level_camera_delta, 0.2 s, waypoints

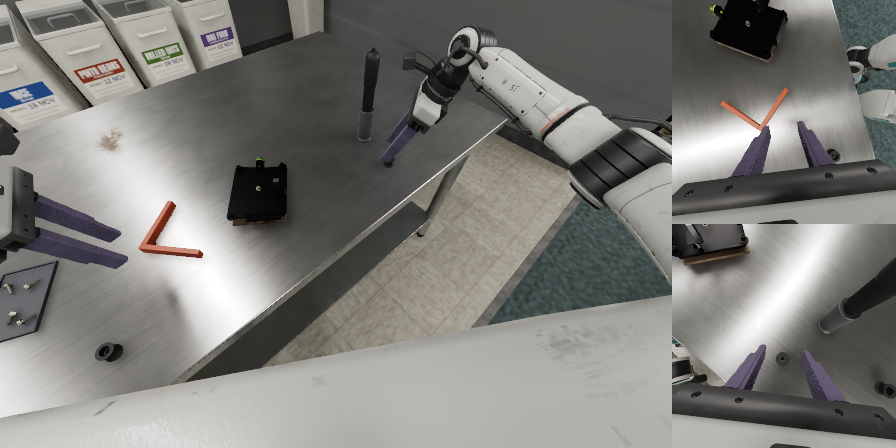R 141 428 530, -37 92 12, 31 0 95, 66. L -376 368 202, 20 97 15, 58 0 -81, 50. Camera 485, 0 83 56, 100 0 0

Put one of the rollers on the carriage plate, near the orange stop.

R502503499500500500481 L500500500
